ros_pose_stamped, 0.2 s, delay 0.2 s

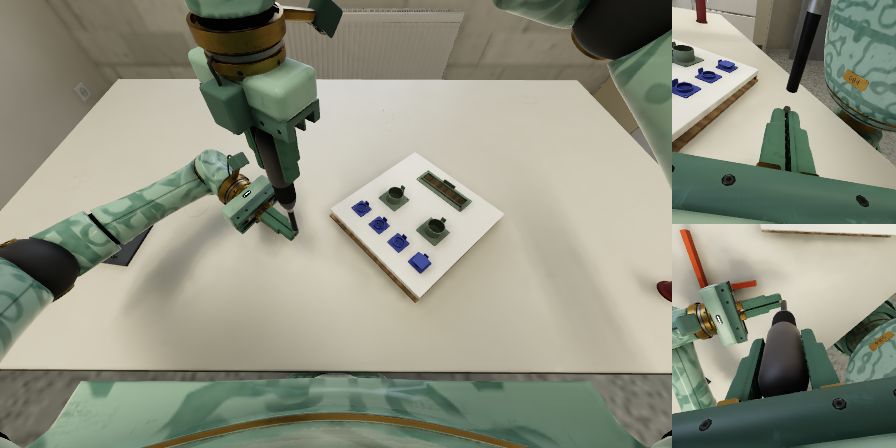R 399 74 290, 0 0 -100, -58 -82 0, 34. L 408 88 104, -57 -80 -18, -82 58 1, 2. Base. Head 0 58. Camera 173 0 511, 53 0 -85, 0 -100 0
right_pose: {position: {x: 0.3986, y: 0.0739, z: 0.2900}, orientation: {x: 0.953, y: -0.302, z: -0.001, w: 0.000}}
right_gripper: {position: 0.0340}
left_pose: {position: {x: 0.4078, y: 0.0880, z: 0.1043}, orientation: {x: 0.355, y: -0.682, z: 0.292, w: 0.569}}
left_gripper: {position: 0.0017}
base: {forward: 0.0000, left: 0.0000, turn_left: 0.000}
head: {pan: 0.000, tilt: 1.013}

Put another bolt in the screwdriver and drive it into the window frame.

right_pose: {position: {x: 0.3993, y: 0.0755, z: 0.2872}, orientation: {x: 0.953, y: -0.302, z: -0.001, w: 0.001}}
right_gripper: {position: 0.0000}
left_pose: {position: {x: 0.4077, y: 0.0882, z: 0.1045}, orientation: {x: 0.355, y: -0.682, z: 0.292, w: 0.569}}
left_gripper: {position: 0.0000}
base: {forward: 0.0001, left: 0.0001, turn_left: 0.000}
